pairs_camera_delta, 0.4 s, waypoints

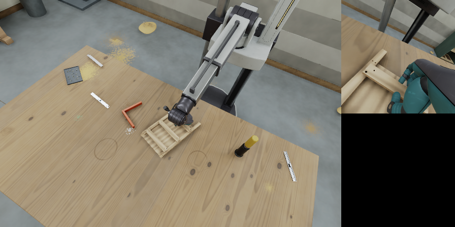R 57 53 1074, -23 49 84, 74 -47 48, 5, tips 18 29 103, 18 66 105, 7 33 75, -8 30 68, -17 31 61. Base. Camera 943, 7 -54 -84

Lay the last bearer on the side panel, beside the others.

position x=+0 y=+0 z=+0 rotation rx=-0.5 ry=+0.0 rz=+0.0 grip=-1 thumb thumb_x=+0 thumb_y=+0 thumb_z=+0 index index_x=+0 index_y=+0 index_z=+0 middle middle_x=+0 middle_y=+0 middle_z=+0 ring ring_x=+0 ring_y=+0 ring_z=-1 little little_x=+0 little_y=+0 little_z=+0 | base forward=+0 left=+0 turn_left=+0.0
